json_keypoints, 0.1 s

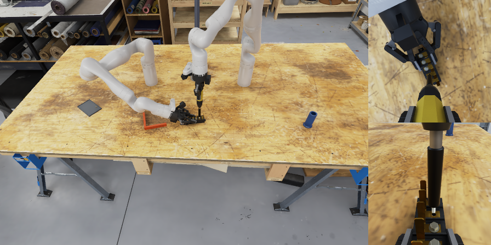R 446 -11 27, -15 87 -47, 99 17 0, 36. L 444 35 212, 0 0 -100, -97 24 0, 31. Camera 1360 71 965, -68 -10 -73, -8 99 -5
{"right": {"points": [464.6, -115.5, 83.8, 418.9, -16.2, 27.0, 473.8, -6.7, 26.8]}, "left": {"points": [444.9, 35.5, 332.5, 419.8, 41.1, 212.6, 468.9, 29.0, 212.4]}}

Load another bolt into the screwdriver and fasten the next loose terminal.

{"right": {"points": [464.4, -114.9, 81.2, 423.6, -15.4, 23.2, 469.0, -7.6, 22.9]}, "left": {"points": [444.9, 35.5, 328.6, 424.7, 39.8, 208.7, 464.4, 29.9, 208.6]}}
